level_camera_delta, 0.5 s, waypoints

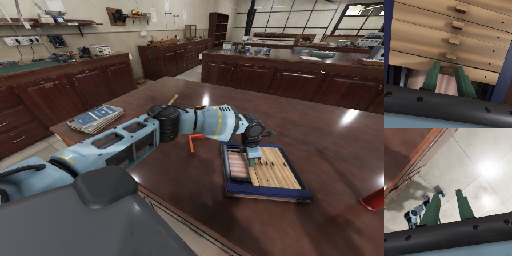R 453 370 -221, 0 100 -1, 53 0 -85, 31. L 267 483 364, 26 97 -2, -9 0 -100, 31. Base. Head 38 39. Camera 525, 0 62 78, 100 0 0

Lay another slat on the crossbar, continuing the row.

R500500500 L500463501500500500500 B500500500 E499500
